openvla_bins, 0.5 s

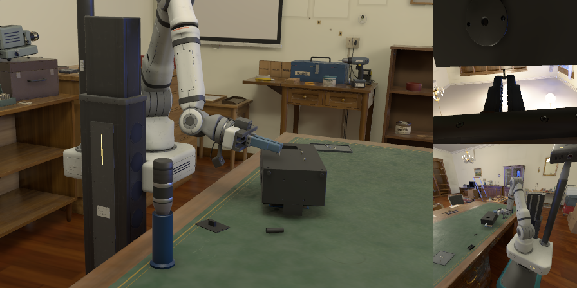R 147 7 1298, 90 28 -33, 39 -21 90, 6. Base. Camera 461, 3 -97 -24

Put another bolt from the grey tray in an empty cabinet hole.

125 132 130 129 128 129 1 128 128 128
